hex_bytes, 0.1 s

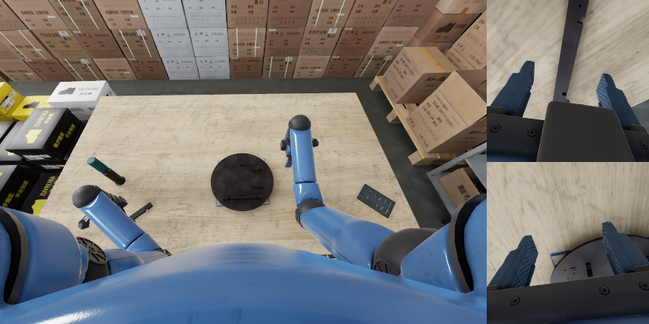R 205 745 458, 0 100 0, 2 0 -100, 80. L -496 790 201, -1 100 1, 66 1 -75, 80. Base. Camera 856, 0 87 50, 100 0 0

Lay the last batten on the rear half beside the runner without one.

80080080080080080024F8007FE81D800800800275800800800
